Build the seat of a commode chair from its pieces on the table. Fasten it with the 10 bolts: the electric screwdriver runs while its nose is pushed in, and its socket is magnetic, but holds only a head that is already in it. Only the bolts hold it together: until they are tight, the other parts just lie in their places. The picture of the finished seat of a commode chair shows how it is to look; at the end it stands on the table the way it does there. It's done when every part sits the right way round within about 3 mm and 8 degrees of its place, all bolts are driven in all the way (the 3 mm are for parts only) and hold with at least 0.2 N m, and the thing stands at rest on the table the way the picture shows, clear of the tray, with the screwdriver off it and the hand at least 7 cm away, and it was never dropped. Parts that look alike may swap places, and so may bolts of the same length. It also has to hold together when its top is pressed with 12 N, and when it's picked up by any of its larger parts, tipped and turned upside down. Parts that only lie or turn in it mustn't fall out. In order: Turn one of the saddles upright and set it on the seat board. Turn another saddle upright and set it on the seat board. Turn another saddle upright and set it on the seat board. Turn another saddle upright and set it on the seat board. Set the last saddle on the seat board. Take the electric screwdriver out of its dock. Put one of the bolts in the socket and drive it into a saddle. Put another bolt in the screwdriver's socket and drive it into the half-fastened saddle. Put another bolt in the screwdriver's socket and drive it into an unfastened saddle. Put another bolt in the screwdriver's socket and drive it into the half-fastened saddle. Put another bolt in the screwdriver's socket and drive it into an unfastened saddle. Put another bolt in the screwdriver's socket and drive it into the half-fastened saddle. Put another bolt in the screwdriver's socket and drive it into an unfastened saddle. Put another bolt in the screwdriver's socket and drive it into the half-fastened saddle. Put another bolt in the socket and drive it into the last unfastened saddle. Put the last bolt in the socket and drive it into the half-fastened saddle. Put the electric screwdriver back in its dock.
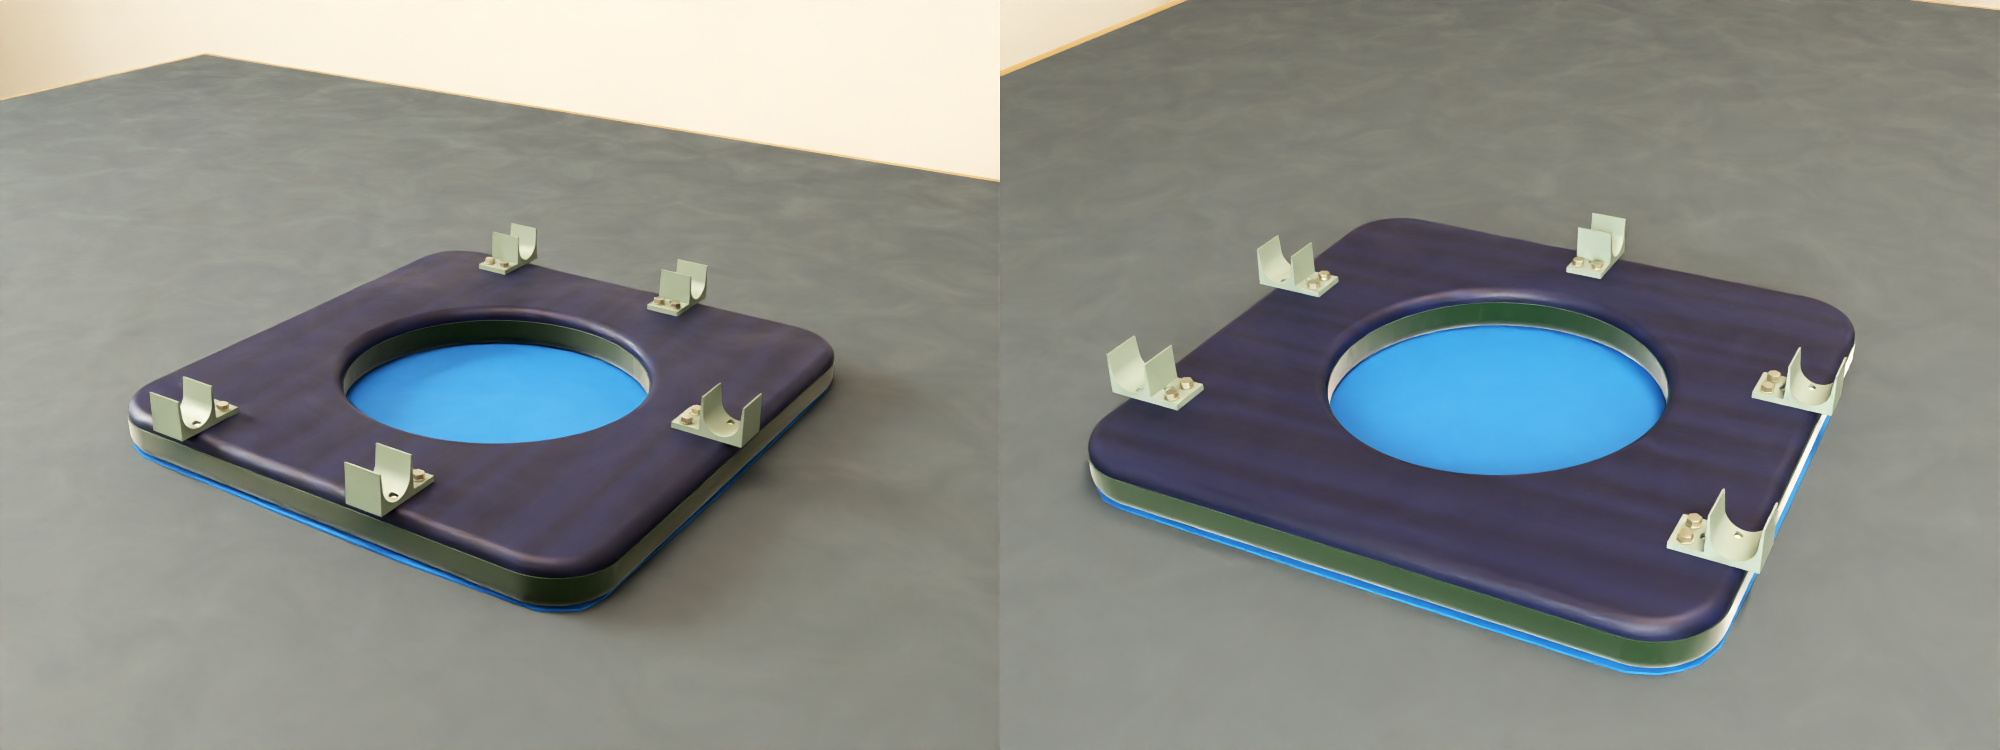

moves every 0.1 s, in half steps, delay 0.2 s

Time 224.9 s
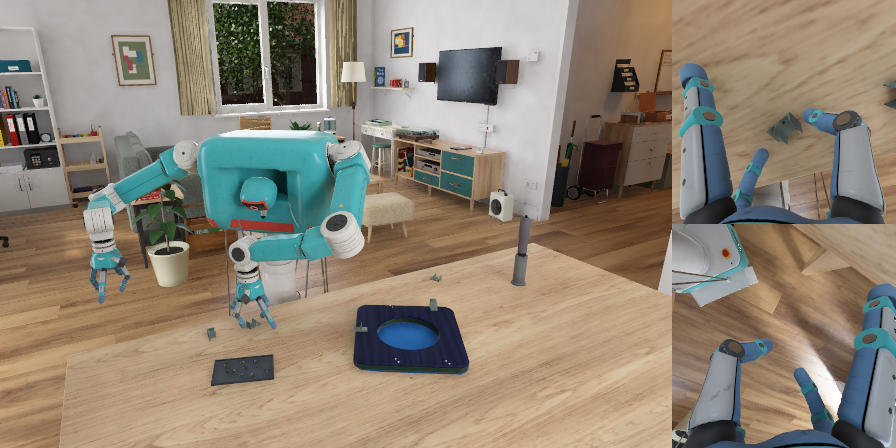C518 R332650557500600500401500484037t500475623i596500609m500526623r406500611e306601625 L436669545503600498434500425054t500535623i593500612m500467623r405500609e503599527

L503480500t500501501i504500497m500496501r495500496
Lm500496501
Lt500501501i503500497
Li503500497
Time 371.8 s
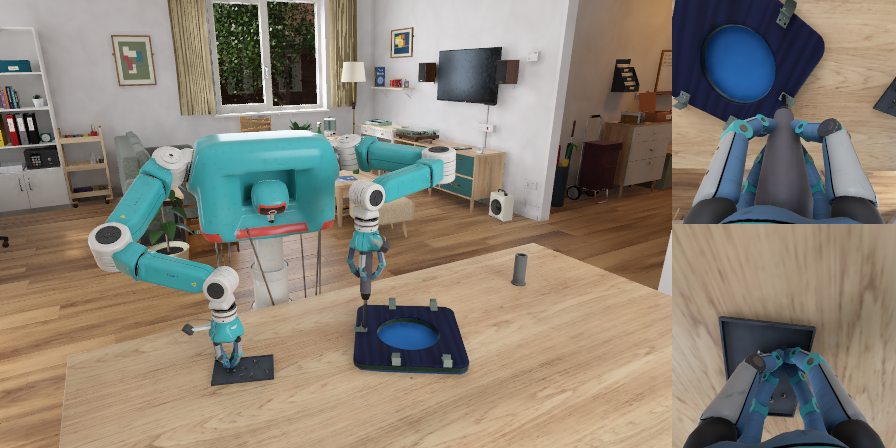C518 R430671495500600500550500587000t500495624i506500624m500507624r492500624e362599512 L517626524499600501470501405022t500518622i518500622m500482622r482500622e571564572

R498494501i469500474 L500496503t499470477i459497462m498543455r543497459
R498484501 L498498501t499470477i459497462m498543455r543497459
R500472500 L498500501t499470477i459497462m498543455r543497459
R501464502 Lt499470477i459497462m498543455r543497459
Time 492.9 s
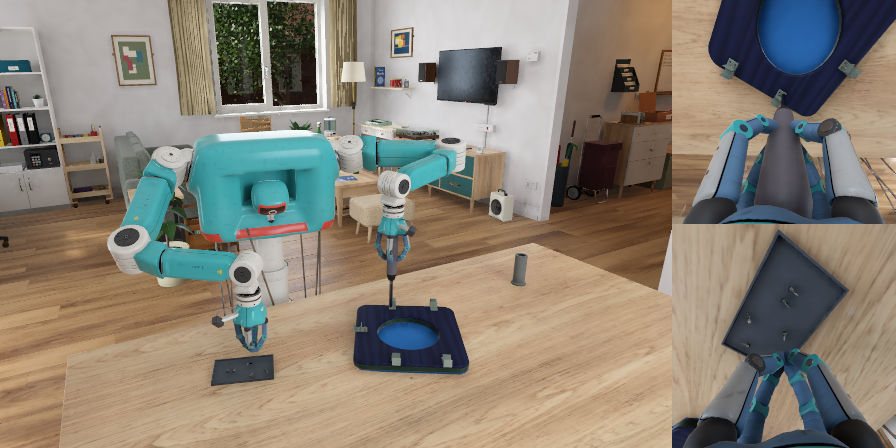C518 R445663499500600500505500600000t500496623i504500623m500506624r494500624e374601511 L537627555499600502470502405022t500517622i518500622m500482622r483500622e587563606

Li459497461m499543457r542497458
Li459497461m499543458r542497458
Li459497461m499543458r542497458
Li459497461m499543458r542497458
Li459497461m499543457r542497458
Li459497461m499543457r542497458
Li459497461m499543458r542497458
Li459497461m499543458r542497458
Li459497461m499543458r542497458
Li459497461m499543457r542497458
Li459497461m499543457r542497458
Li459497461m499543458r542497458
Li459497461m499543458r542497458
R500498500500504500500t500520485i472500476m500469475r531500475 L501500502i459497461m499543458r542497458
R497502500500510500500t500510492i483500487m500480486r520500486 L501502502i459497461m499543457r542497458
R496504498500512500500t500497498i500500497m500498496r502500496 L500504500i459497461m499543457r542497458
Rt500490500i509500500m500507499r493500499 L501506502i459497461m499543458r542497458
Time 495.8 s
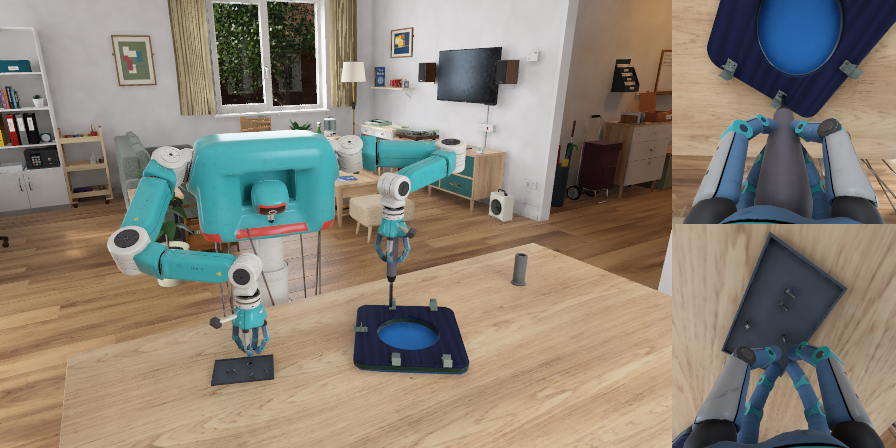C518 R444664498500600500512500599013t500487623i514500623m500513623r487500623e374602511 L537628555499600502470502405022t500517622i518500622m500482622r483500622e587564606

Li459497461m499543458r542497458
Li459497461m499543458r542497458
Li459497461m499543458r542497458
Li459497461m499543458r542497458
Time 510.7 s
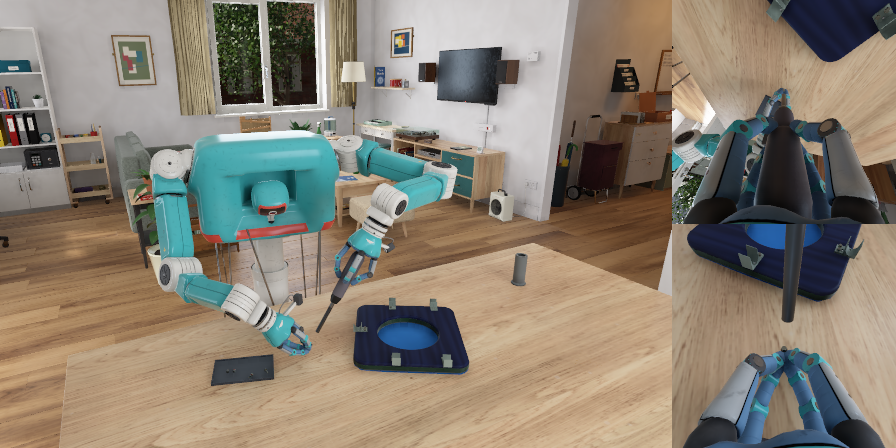C518 R478665500566572522476547415000t500496623i505500623m500506623r494500623e390631539 L504621507451586486587547483022t500517622i518500622m500482622r483500622e571576574

L498500501i458497461m499543457r542497458
Li458497461m499543457r542497458
Li458497461m499543457r542497458
Li458497461m499543457r542497458
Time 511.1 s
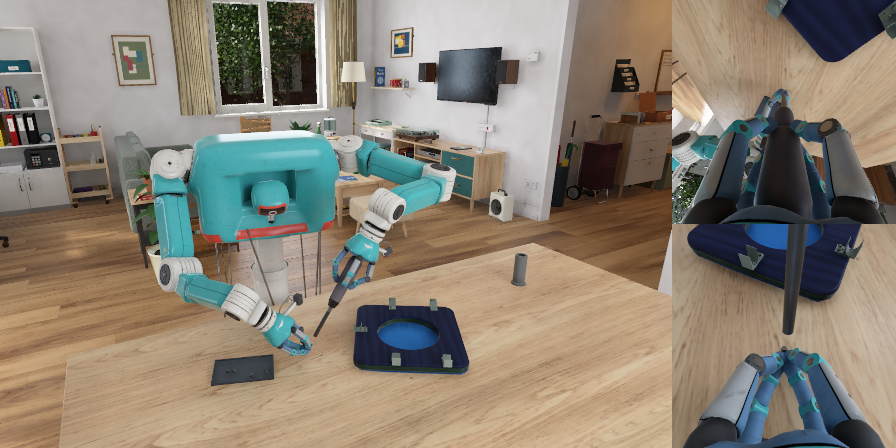C518 R478665500566572522476547415000t500496623i505500623m500506623r494500623e391631539 L503623507451586486587546483022t500517622i518500622m500482622r483500622e571577574

Li458497461m499543457r542497458
Li458497461m499543457r542497458
Li458497461m499543457r542497458
Li458497461m499543457r542497458
Li458497461m499543457r542497458
Li458497461m499543457r542497458
Li458497461m499543457r542497458
Li458497461m499543457r542497458
Li458497461m499543457r542497458
Li458497461m499543457r542497458
Li458497461m499543457r542497458
Li458497461m499543457r542497458
Li458497461m499543457r542497458
Li458497461m499543457r542497458
Li458497461m499543457r542497458
Li458497461m499543457r542497458
Li458497461m499543457r542497458
Li458497461m499543457r542497458
Li458497461m499543457r542497458
Li458497461m499543457r542497458
L498498504i458497461m499543457r542497458
L497502502i458497461m499543457r542497458
L496508501i458497461m499543457r542497458
L494512502i458497461m499543457r542497458
L494514502i458497461m499543457r542497458
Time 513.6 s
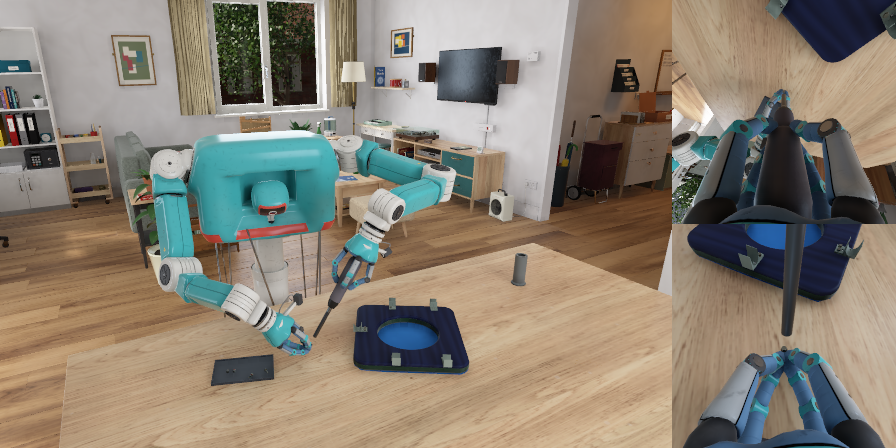C518 R478665500566572522476547415000t500496623i505500623m500506623r494500623e391631539 L503624507451586486587546483022t500517622i518500622m500482622r483500622e570578574

L493512500i458497461m499543457r542497458
R498494501 L493510500i458497461m499543457r542497458
L494506502i458497461m499543457r542497458
L497502502494510499500i458497461m499543457r542497458
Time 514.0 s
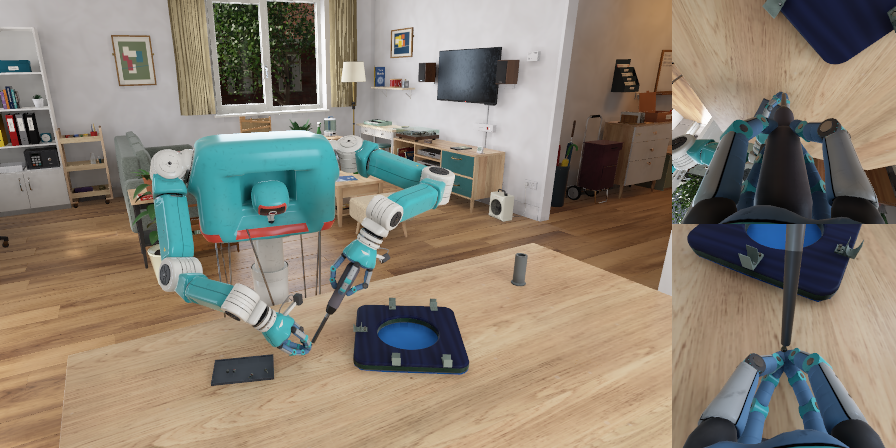C518 R478665500566572522476547415000t500496623i505500623m500506623r494500623e391631539 L501628507451586486587546483022t500517622i518500622m500482622r483500622e570580573

L498500501485528496500i458497462m499543458r542497459
L498498501478538494500i458497462m499543458r542497459
L498498504475542493500i458497462m499543458r542497459
L498498504475544493500i458497461m499543457r542497458
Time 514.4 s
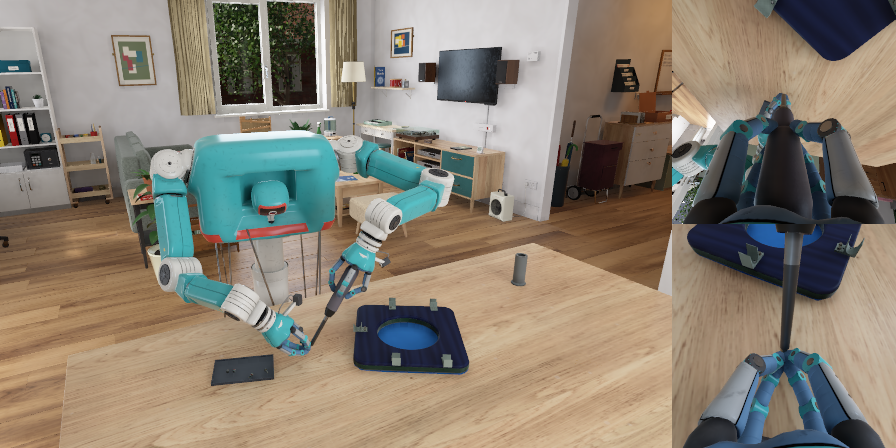C518 R477665500566572522476547415000t500496623i505500623m500506623r494500623e390631539 L501629506451586486584543468022t500517622i518500622m500482622r483500622e569581573

L498498501475544493500i458497462m499543458r542497459
L498498501475544493500i458497462m499543458r542497459
L501498502475544493500i458497461m499543457r542497459
L500498503475544493500i458497461m499543457r542497459
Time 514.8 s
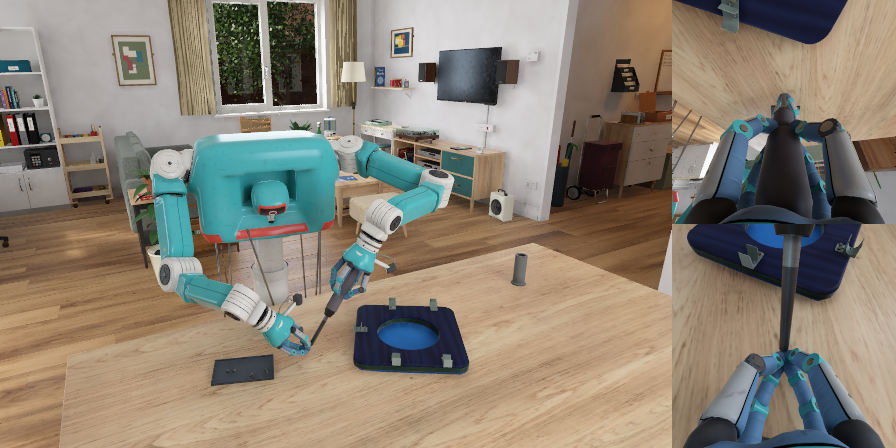C518 R477665500566572522476547415000t500496623i505500623m500506623r494500623e390631539 L501630507450585486572532439022t500517622i518500622m500482622r483500622e569582573

L497498502475542493500i458497462m499543458r542497459
L498498501475544493500i458497462m499543458r542497459
L500498500475544493500i458497461m499543457r542497459
L501498502476542495500i458497461m499543457r542497459
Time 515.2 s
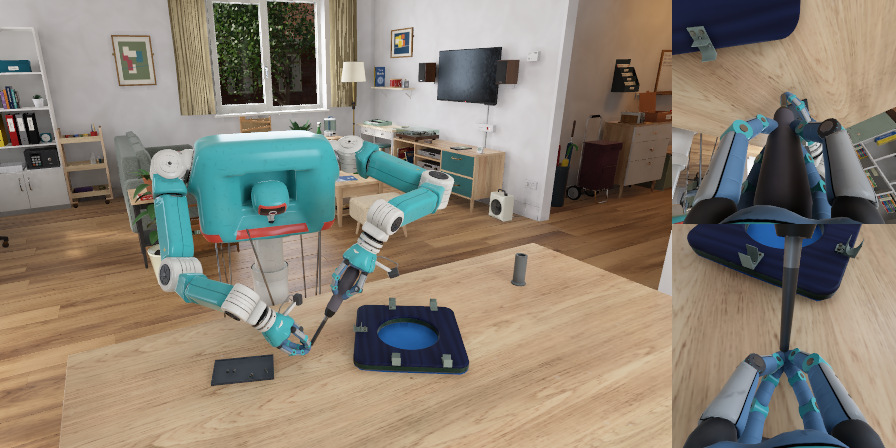C518 R477665500566572522476547415000t500496623i505500623m500506623r494500623e390631539 L501630507449585486548515414022t500517622i518500622m500482622r483500622e569583574

L500498503475544493500i458497461m499543457r542497459
L498496501475544493500i458497461m499543457r542497459
L497496500475544493500i458497461m499543457r542497459
L499496498475544493500i458497461m499543457r542497459
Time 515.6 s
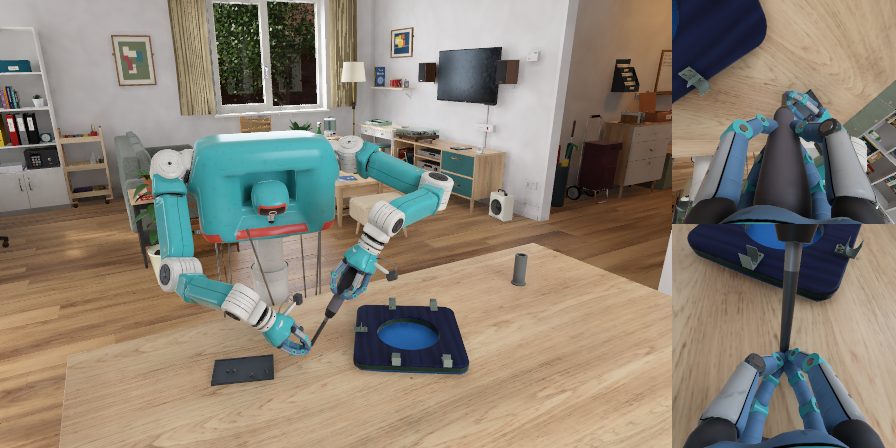C518 R478665500566572522476547415000t500496623i505500623m500506623r494500623e390631539 L501630506449585487513493401022t500517622i518500622m500482622r483500622e569584573

L500496500477544492500i458497462m499543458r542497459
L498496501482534496500i458497461m499543458r542497459
Rr531500474 L498496501492516499500i458497461m499543457r542497459
Li458497461m499543457r542497459
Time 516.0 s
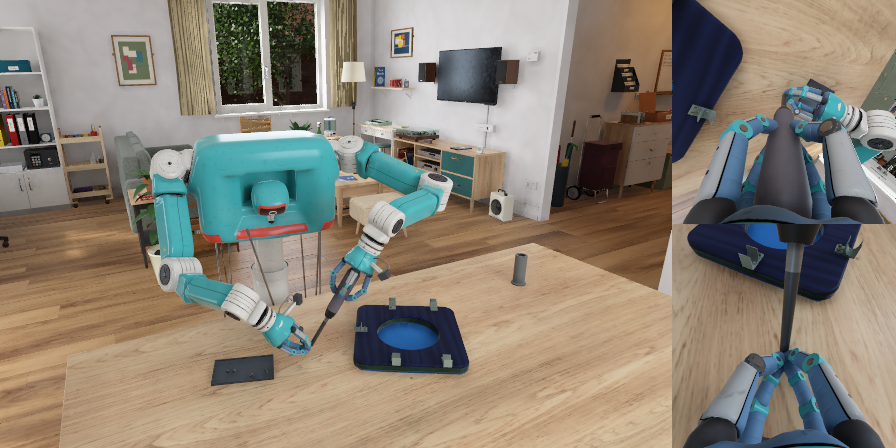C518 R478665500566572522476547415000t500496623i505500623m500506623r494500623e390631539 L501630506449585489483477404022t500517622i518500622m500482622r483500622e568584573

Li458497461m499543457r542497459
Li458497462m499543458r542497459
Li458497462m499543458r542497459
Rt500521485i471500477m500470476r530500476 Li458497461m499543457r542497459
Rt500517489i477500483m500475482r525500482 Li458497461m499543457r542497459
Rt500513492i481500488m500480487r520500487 Li458497461m499543457r542497459
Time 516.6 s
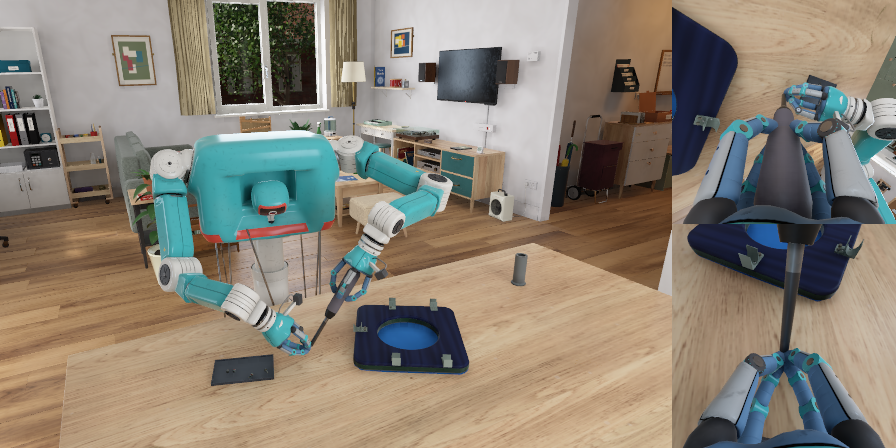C518 R477665500566572522476547415000t500496623i505500623m500506624r493500624e390631539 L501630506449585489476474406022t500517622i518500622m500482622r483500622e568584573

Rt500511493i484500490m500483489r517500489 Li458497462m499543458r542497459
Rt500510494i486500492m500485491r515500491 Li458497462m499543458r542497459
R496502501t500509495i488500493m500486492r514500492 Li458497461m499543457r542497459
R489510498t500508496i489500494m500487493r513500493 Li458497461m499543457r542497459
R479508495t500507496i490500494m500488494r512500494 Li458497461m499543457r542497459
R472500493m500489494r511500494 Li458497461m499543457r542497459
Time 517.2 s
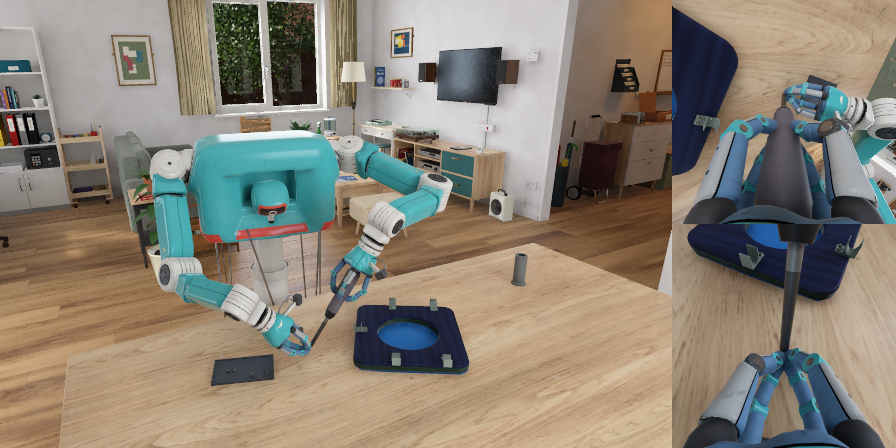C518 R477665500566572522477547415000t500495623i506500624m500506624r493500624e390631539 L501631506449585489476474406022t500517622i518500622m500482622r483500622e568584573

R475496496i491500495r511500494 Li458497461m499543458r542497459
R480494497m500489494 Li458497461m499543458r542497459
R488494497t500506496 Li458497462m499543458r542497459
Rt500506496m500490494r510500494 L500494503i458497461m499543457r542497459
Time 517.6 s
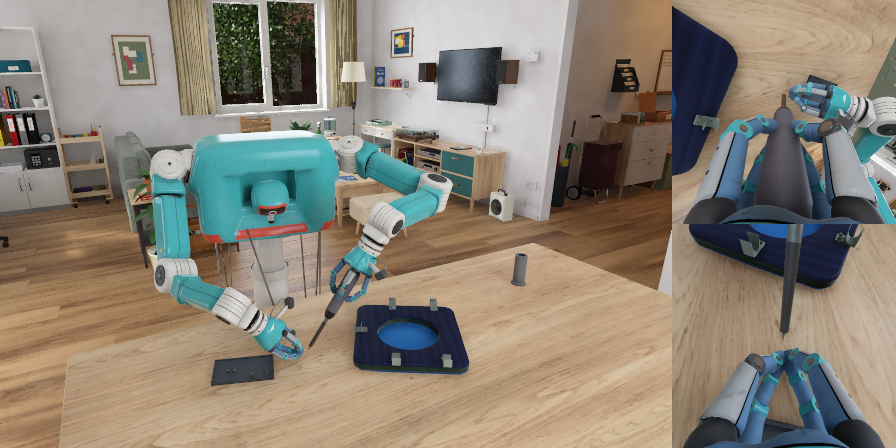C518 R472666498566572522476547415000t500495623i506500624m500507624r492500624e387631540 L501631506449585489476474406022t500517622i518500622m500482622r483500622e568584573

R500496503t500506497r510500495 Li458497461m499543457r542497459
Li458497461m499543458r542497459
Rm500490495 Li458497461m499543458r542497459
Ri492500496 Li458497462m499543458r542497459
Li458497461m499543457r542497459
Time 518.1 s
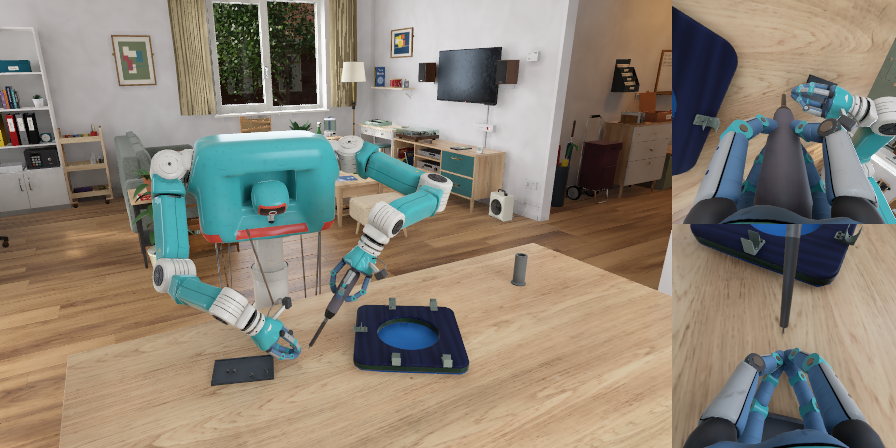C518 R471666498566572522476547415000t500495624i506500624m500507624r492500624e386632539 L501630506449585489476474406022t500517622i518500622m500482622r483500622e568584573

Li458497461m499543457r542497459
Li458497461m499543458r542497459
Li458497461m499543458r542497459
Li458497462m499543458r542497459
Li458497461m499543457r542497459
Li458497461m499543457r542497459
Li458497461m499543458r542497459
Li458497461m499543458r542497459
Li458497461m499543458r542497459
Li458497461m499543457r542497459
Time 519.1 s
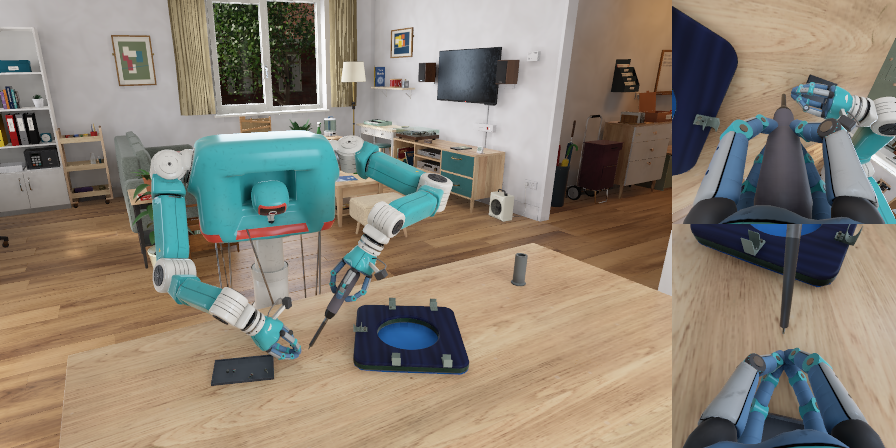C518 R471666498566572522476547415000t500495624i506500624m500507624r492500624e386632540 L501630506449585489476474406022t500517622i518500622m500482622r483500622e568584573

Li458497461m499543457r542497459
Li458497462m499543458r542497459
Li458497461m499543458r542497459
Li458497461m499543458r542497459
Li458497461m499543457r542497459
Li458497461m499543457r542497459
Li458497461m499543457r542497459
Li458497461m499543458r542497459
Li458497461m499543458r542497459
Li458497461m499543457r542497459
Li458497461m499543457r542497459
Li458497461m499543457r542497459
Li458497461m499543458r542497459
Li458497461m499543458r542497459
Li458497461m499543457r542497459
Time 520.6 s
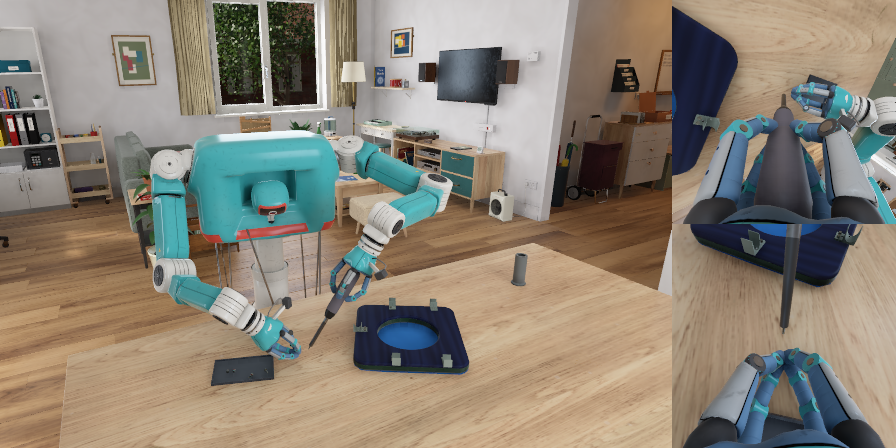C518 R471666498566572522476547415000t500495624i506500624m500507624r492500624e386632540 L501630506449585489476474406022t500517622i518500622m500482622r483500622e568584573

Li458497461m499543457r542497459
Li458497461m499543457r542497459
Li458497461m499543458r542497459
Li458497461m499543458r542497459
Li458497461m499543457r542497459
Li458497461m499543457r542497459
Li458497461m499543457r542497459
Li458497461m499543458r542497459
Li458497461m499543458r542497459
Li458497461m499543457r542497459
R497492500r510500495 L502492503i458497461m499543457r542497459
R485480496498500501500t500502498i495500497m500494496r506500496 L512482516501500494500i458497461m499543457r542497459
R471468491495498504500t500496499i502500498m500501498r499500498 L524468532502500489500i458497461m499543458r542497459
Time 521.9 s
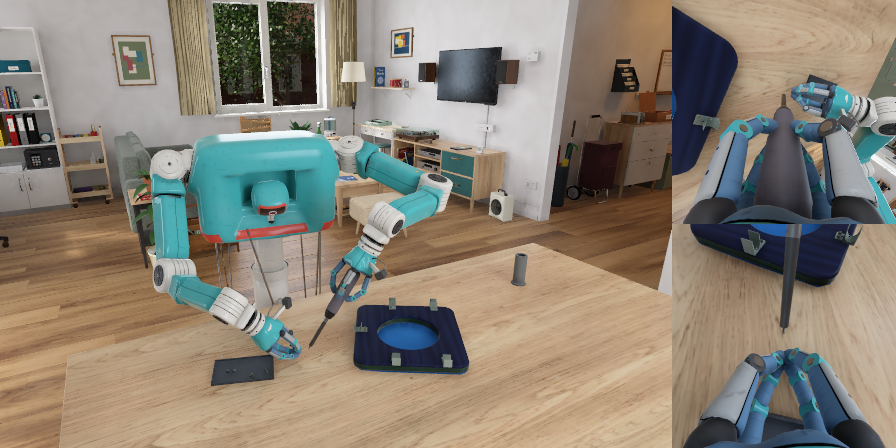C518 R471666498566572522476547415000t500495624i506500624m500507624r492500624e386632539 L501630506449585489476474406022t500517622i518500622m500482622r483500622e568584573

R462470486481490514500t500492500i507500500m500506499r495500499 L534456549504500485500i458497461m499543458r542497459
R460480483465482523500t500492500i507500500m500506499r495500499 L542454561505500484500i458497461r542497459
R464490482460478530500r496500500 L550458568506500481500i458497461m499543457r542497459
R468494484459476533500i503500500 L552464571505500479500i458497461m499543457r542497459
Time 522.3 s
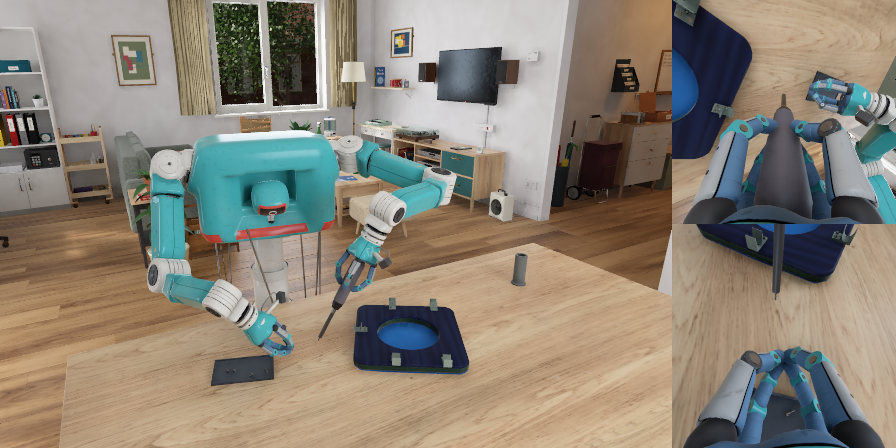C518 R466662496562576519477540411004t500492623i508500623m500509623r490500623e382631537 L506625512455589491475477406022t500517622i518500622m500482622r483500622e572579576

R471496484461474534500 L553472572506500478500i458497461r542497459
R472498486463472535500 L553478572506500478500i458497461m499543458r542497459
R473498483465472536500 L553482572506500478500i458497461m499543458r542497459
R474500485467472539500 L553488572506500478500i458497461m499543457r542497459
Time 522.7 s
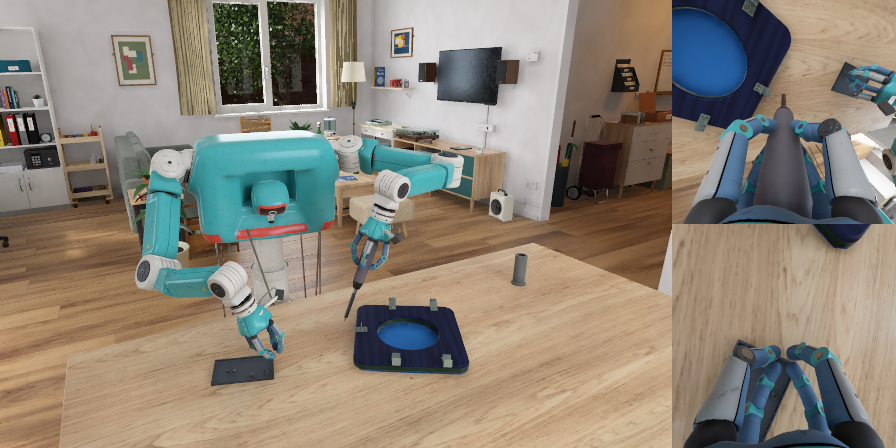C518 R457661491536593500491503400014t500486623i513500623m500513623r487500623e378625530 L519618529472596495472486405022t500517622i518500622m500482622r483500622e582568590

R474500485470472540500 L553490572506500478500i458497461m499543457r542497459e519462556
R474502485473472540500 L553492572506500478500i458497461m499543457r542497459
R474502485475472541500 L544496562506500481500i458497461r542497459
R476502488479476538500 L535500551507500485500i458497461m499543457r542497459
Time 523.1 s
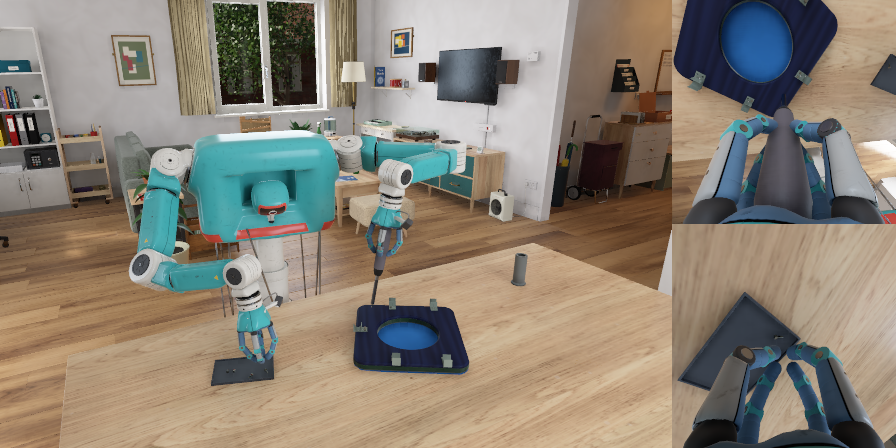C518 R451662486510598481516480403014t500486623i514500623m500513623r487500623e379619524 L532616545488599498470495405022t500517622i518500622m500482622r483500622e586560603

R482500489484480532500 L525502534503500490500i458497461m499543457r542497459
R486498491489484526500 L515506521502500493500i458497461m499543457r542497459
R492496496 L506508511i458497461m499543457r542497459
R497496500498498504500 L501508504i458497461m499543457r542497459
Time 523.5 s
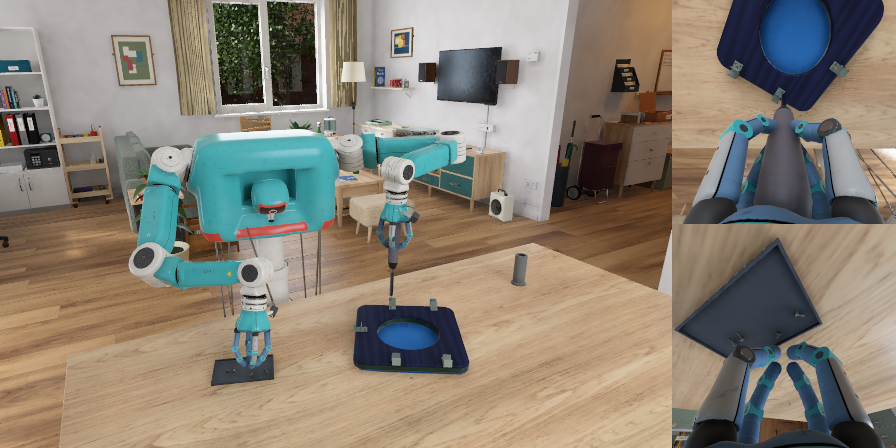C518 R446663483490594468537473411014t500486623i514500623m500513623r487500623e381616521 L539618554498600501470500405022t500517622i518500622m500482622r483500622e587558609

Li458497461m499543457r542497459
Li458497461m499543457r542497459
Li458497461m499543457r542497459
Li458497461m499543457r542497459
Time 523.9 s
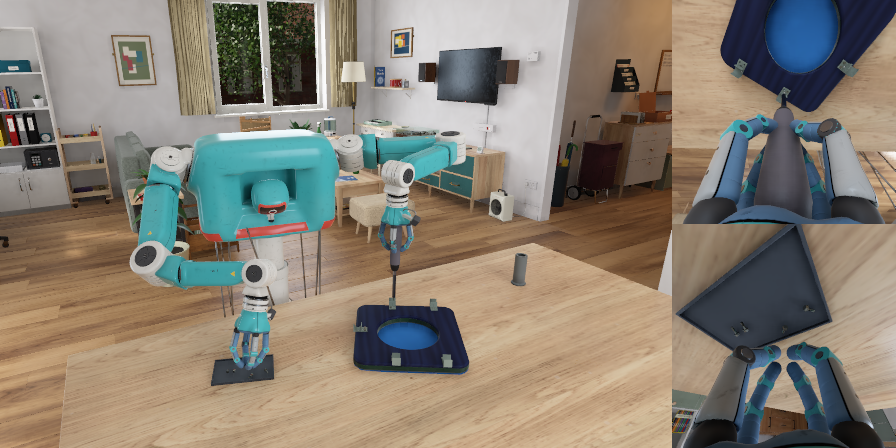C518 R445663482485592465542474413014t500486623i514500623m500513623r487500623e382615521 L540620556499600502470502405022t500517622i518500622m500482622r483500622e587558609

Li458497461m499543457r542497459
Li458497461m499543457r542497459
Li458497461m499543457r542497459
Li458497461m499543457r542497459
Li458497461m499543457r542497459
Li458497461m499543457r542497459
Li458497461m499543457r542497459
Li458497461m499543457r542497459
Li458497461m499543457r542497459
Li458497461m499543457r542497459
Li458497461m499543457r542497459
Li458497461m499543457r542497459
Li458497461m499543457r542497459
Li458497461m499543457r542497459
Li458497461m499543457r542497459
Li458497461m499543457r542497459
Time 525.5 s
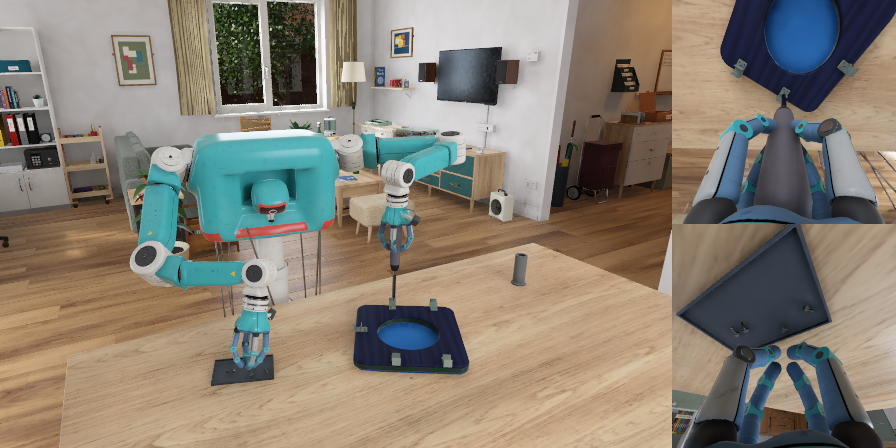C518 R445663482485593465542474413014t500486623i514500623m500513623r487500623e382615521 L540620556499600502470502405022t500517622i518500622m500482622r483500622e587558609

Li458497461m499543457r542497459
Li458497461m499543457r542497459
Li458497461m499543457r542497459
Li458497461m499543457r542497459
Li458497461m499543457r542497459
Li458497461m499543457r542497459
Li458497461m499543457r542497459
Li458497461m499543457r542497459
Li458497461m499543457r542497459
Li458497461m499543457r542497459
Li458497461m499543457r542497459
Li458497461m499543457r542497459
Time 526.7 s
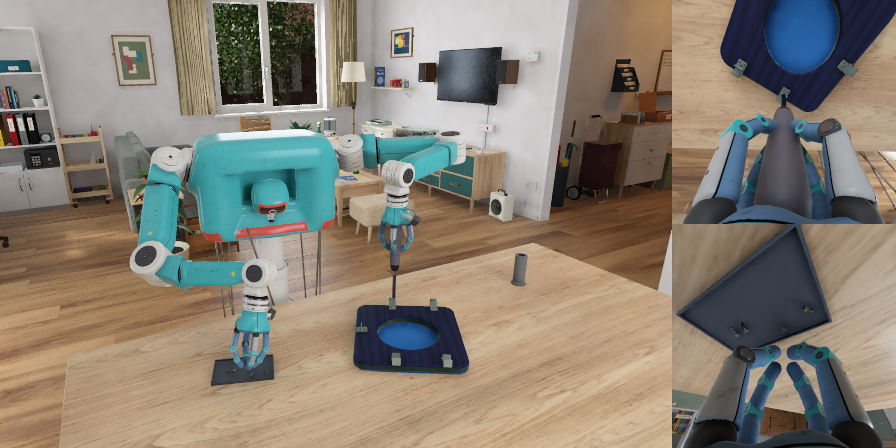C518 R445663482485593465542474413014t500486623i514500623m500513623r487500623e382615521 L540620556499600502470502405022t500517622i518500622m500482622r483500622e587558609

Li458497461m499543457r542497459
Li458497461m499543457r542497459
Li458497461m499543457r542497459
Li458497461m499543457r542497459
Li458497461m499543457r542497459
Li458497461m499543457r542497459
Li458497461m499543457r542497459
Li458497461m499543457r542497459
Li458497461m499543457r542497459
Li458497461m499543457r542497459
Li458497461m499543457r542497459
R498498501 Li458497461m499543457r542497459
R498508501502506493500 L502500499i458497461m499543457r542497459
R498518501505510486500 L502504496i458497461m499543457r542497459
R498522501505510486500 L500506497i458497461m499543457r542497459
R498522501504508492500 L500508497i458497461m499543457r542497459
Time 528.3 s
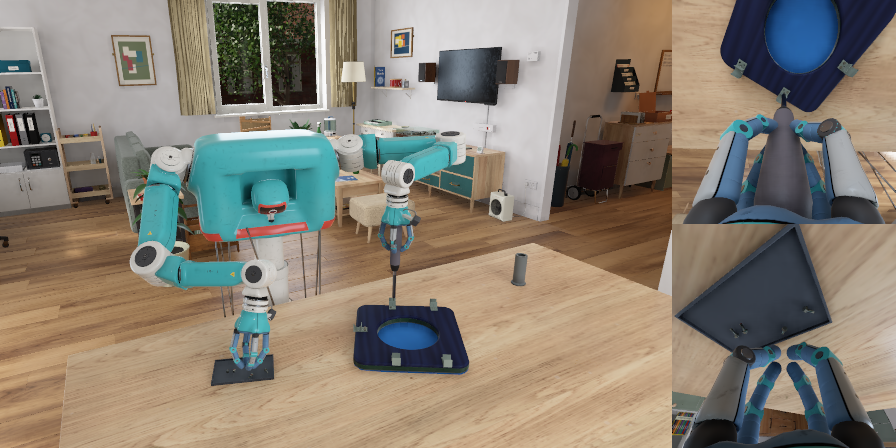C518 R445664482487593466540474412014t500486623i514500623m500513623r487500623e382615521 L540620555499600502470502405022t500517622i518500622m500482622r483500622e587559609

R500518503502504496500 L502506499i458497461m499543457r542497459
R500512503 L500504500i458497461m499543457r542497459
L498502501i458497461m499543457r542497459
R498498501 L498502501499500498500i458497461m499543457r542497459
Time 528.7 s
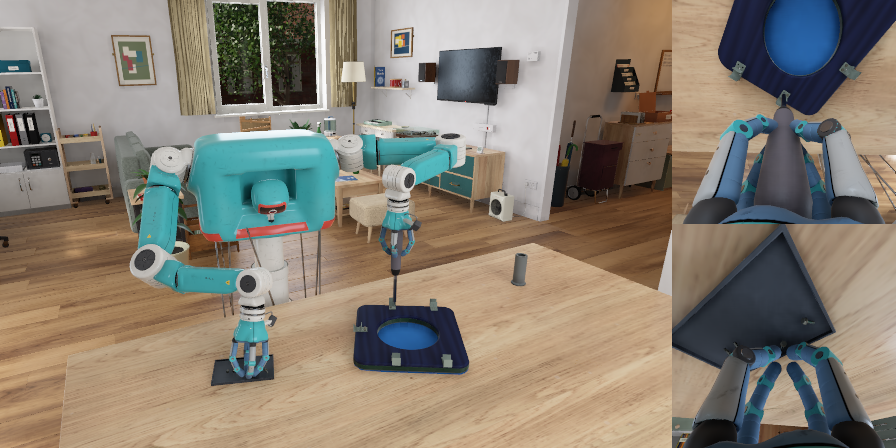C518 R445670482491595469533474409014t500486623i514500623m500513623r487500623e381618523 L541623554499600502470502405022t500517622i518500622m500482622r483500622e587560608

L500502500i458497461m499543457r542497459
L500502500i458497461m499543457r542497459
Li458497461m499543457r542497459
L500496503i458497461m499543457r542497459
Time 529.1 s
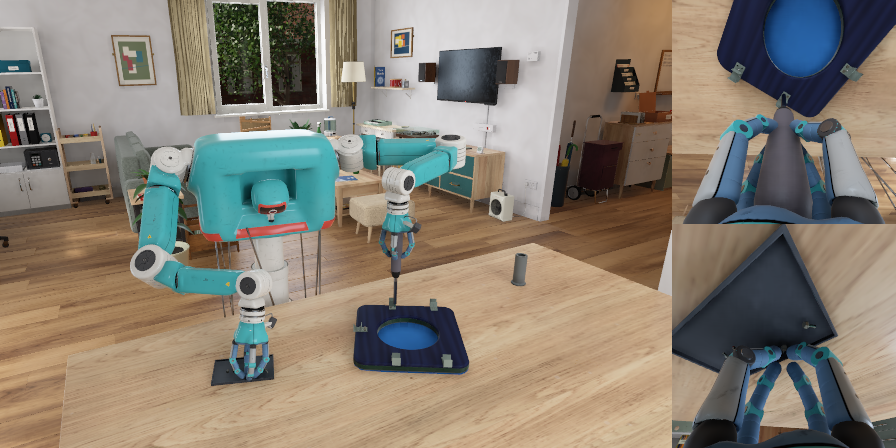C518 R445671483491595469533474409013t500487623i514500623m500513623r487500623e381618524 L541625554500600502470502405022t500517622i518500622m500482622r483500622e587561608

Li458497461m499543457r542497459
L495496504i458497461m499543457r542497459
Li458497461m499543457r542497459
Li458497461m499543457r542497459
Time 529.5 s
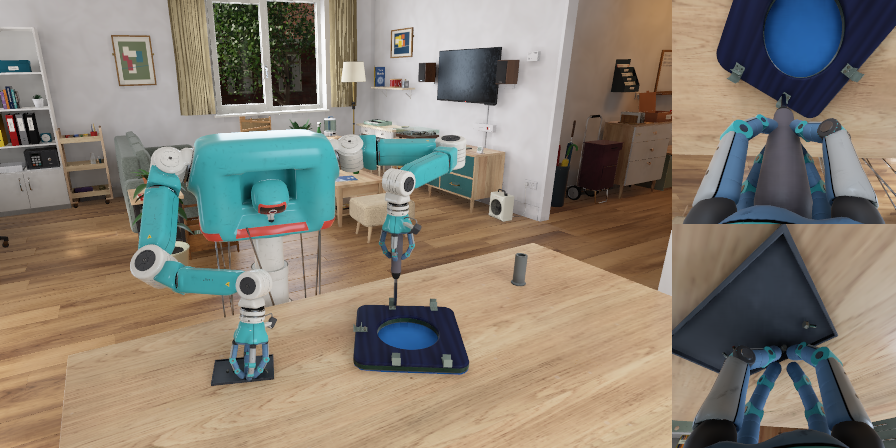C518 R444671483491595469533474409013t500487623i514500623m500513623r487500623e381618524 L541626554500600502470501405022t500517622i518500622m500482622r483500622e587562608

L501496502i458497461m499543457r542497459
L504496502i458497461m499543457r542497459
Li458497461m499543457r542497459
Li458497461m499543457r542497459
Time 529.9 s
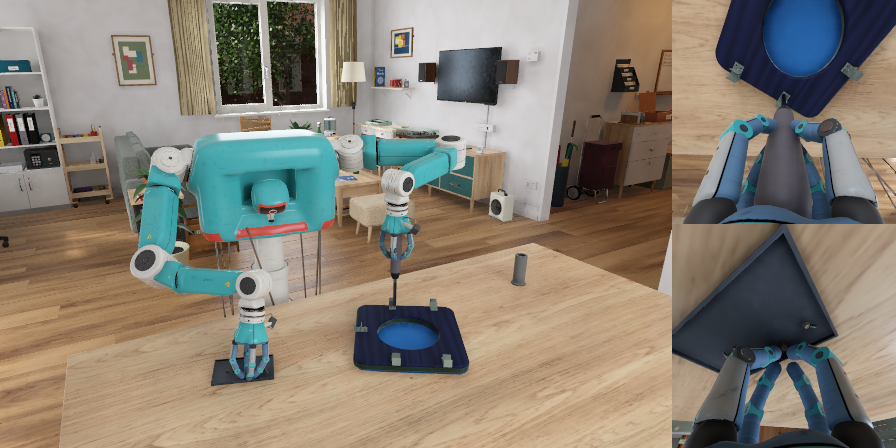C518 R444671483491595469533474409013t500487623i514500623m500513623r487500623e381618524 L540626554500600502470502405022t500517622i518500622m500482622r483500622e587562608

L497496500i458497461m499543457r542497459
L498496497i458497461m499543457r542497459
Rt500499501 Li458497461m499543457r542497459
L500494500i458497461m499543458r542497459
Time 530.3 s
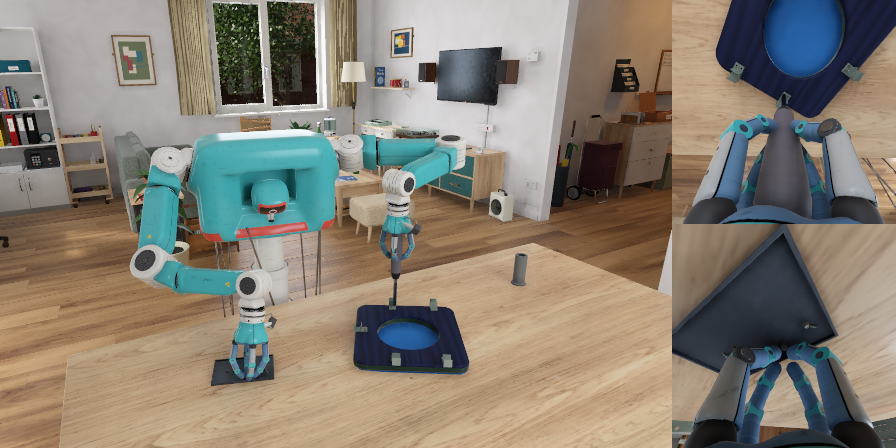C518 R444671483491595469533474409013t500487623i514500623m500513623r487500623e381618524 L540626554499600502470501405022t500517622i518500622m500482622r483500622e587562608

Li458497461r542497459
L500496503i458497461m499543457r542497459
Li458497461m499543457r542497459
Rt500498500 Li458497461m499543457r542497459
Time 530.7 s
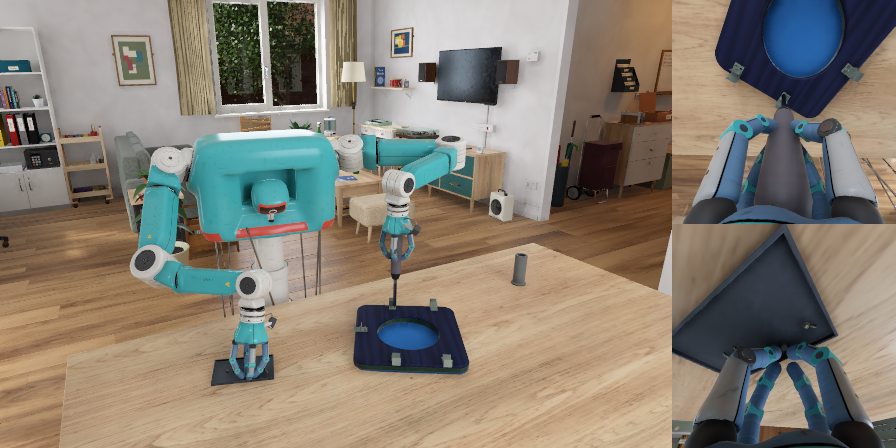C518 R444671483491595469533474409013t500487623i514500623m500513623r487500623e381618524 L540626554499600502470502405022t500517622i518500622m500482622r483500622e587562608

Li458497461m499543457r542497459
Li458497461m499543457r542497459
Li458497461m499543457r542497459
Li458497461m499543457r542497459
Rt500504501i495500500m500495500r505500500 Li458497461m499543457r542497459
Li458497461m499543457r542497459
Rt500505500i495500500r506500500 Li458497461m499543457r542497459
Rt500506500i494500500m500495500r506500500 Li458497461m499543457r542497459
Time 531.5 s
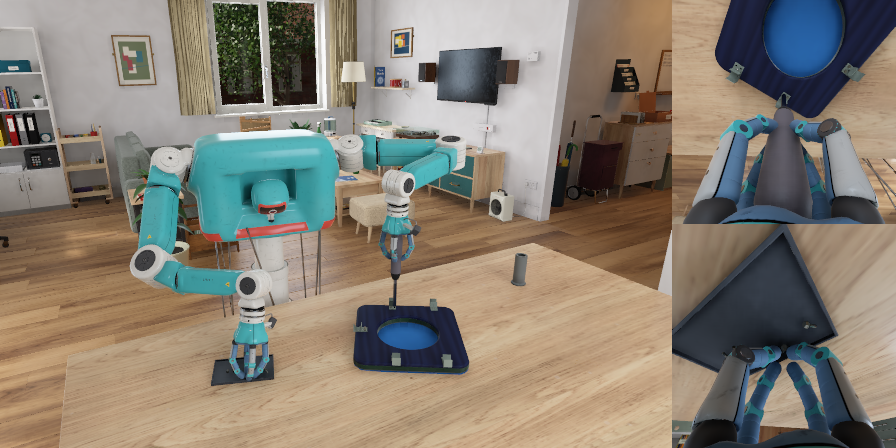C518 R444671483491595469533474409013t500487623i513500623m500513623r487500623e381618524 L540626554499600502470502405022t500517622i518500622m500482622r483500622e587562608

Rt500506500i494500500m500495500r506500500 Li458497461m499543457r542497459
Rt500506500i494500500m500495500 Li458497461m499543457r542497459
Rt500504498i495500497m500495498r506500497 Li458497461m499543457r542497459
Rt500508495i488500493m500489494r513500493 Li458497461m499543457r542497459
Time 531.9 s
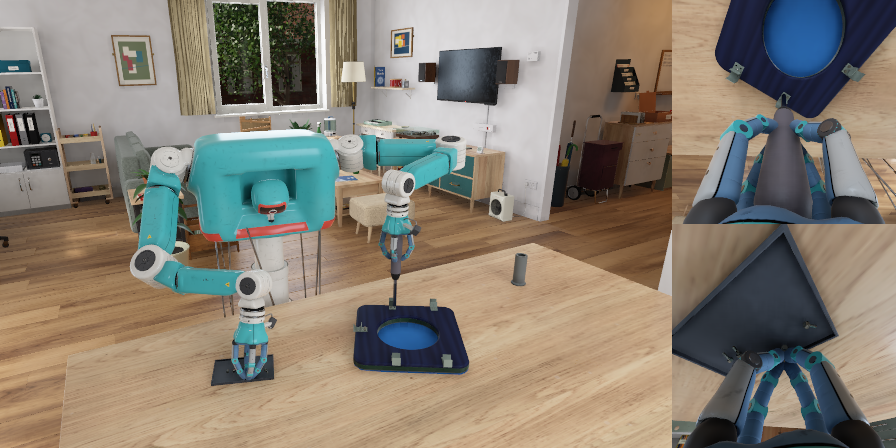C518 R444671483491595469533474409003t500492624i508500624m500508624r492500625e381618524 L540626554499600502470502405022t500517622i518500622m500482622r483500622e587562608

R501496504t500510495i486500493m500487493r515500492 Li458497461m499543457r542497459
R506496511t500510495i486500493m500486493r515500492 Li458497461m499543457r542497459
R507496517503500498500i487500493m500487493r515500493e503502498 Li458497461m499543457r542497459
R507496517509500496500 Li458497461m499543457r542497459
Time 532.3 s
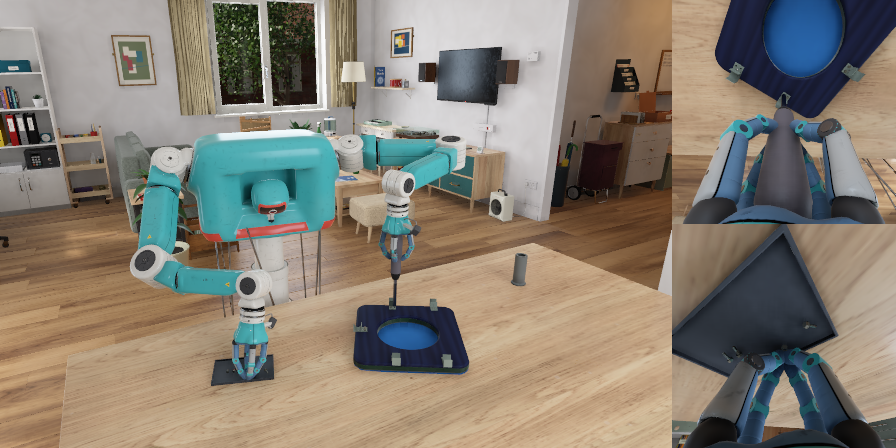C518 R445671483491595469533474409000t500494624i506500624m500507624r493500625e381618524 L540626554499600502470502405022t500517622i518500622m500482622r483500622e587562608

R506498511515500497500 Li458497461m499543457r542497459
R503498508518502497500 Li458497461m499543457r542497459
R501498504518502494500 Li458497461m499543457r542497459
R500498500518500494500 Li458497461m499543457r542497459
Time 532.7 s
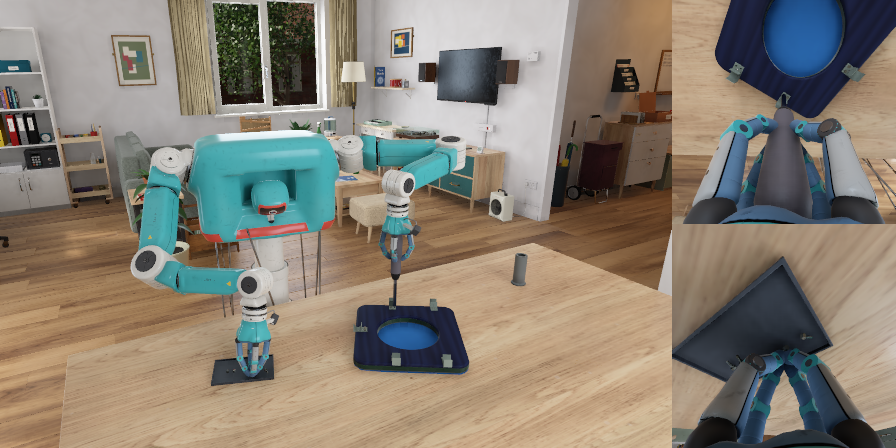C518 R446671486493597477532480407000t500495624i505500624m500507624r493500625e382618523 L540626554500600502470502405022t500517622i518500622m500482622r483500622e587562608

R499500498519500496500 Li458497461m499543457r542497459
R499500498518500497500 Li458497461m499543457r542497459
R498500501516500495500 Li458497461m499543457r542497459
R500502503512500496500 Li458497461m499543457r542497459
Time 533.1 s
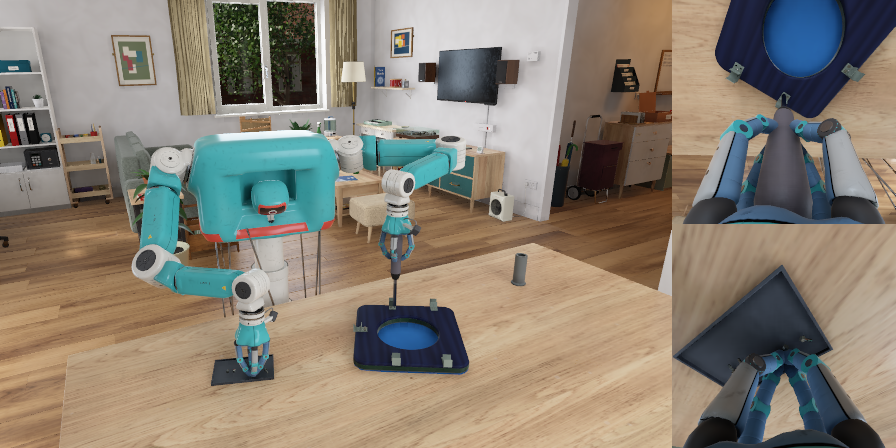C518 R446671486497600491531493405000t500495624i505500624m500507624r494500625e383617523 L540626554500600502470502405022t500517622i518500622m500482622r483500622e587562608

R500502503508500497500t500508495i488500493 Li458497461m499543457r542497459
Rt500504497i493500495m500492495r509500494 Li458497461m499543457r542497459
Rt500498499i501500498m500499498r501500497 Li458497461m499543457r542497459
Rt500496499i504500499m500502499r497500498 Li458497461m499543457r542497459
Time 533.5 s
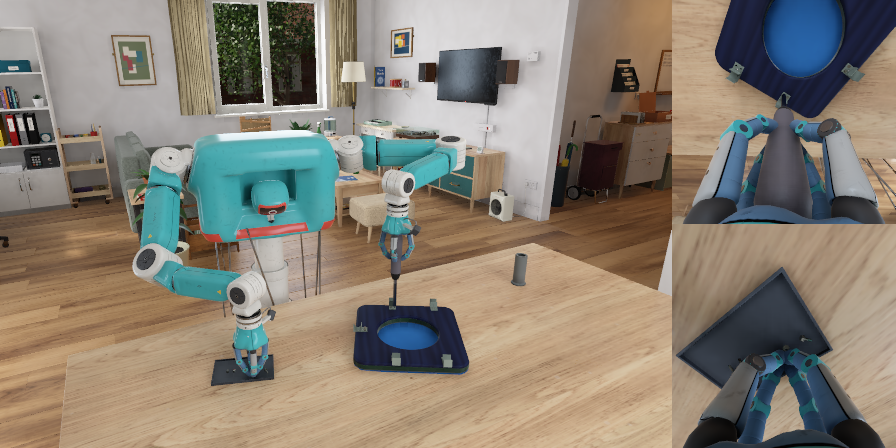C518 R446671486499600499531499405000t500495624i505500624m500507624r494500625e383617522 L540626554500600502470502405022t500517622i518500622m500482622r483500622e587562608

R500500503m500502499 Li458497461m499543457r542497459
Li458497461m499543457r542497459
Li458497461m499543457r542497459
Ri501500500r499500500 Li458497461m499543457r542497459
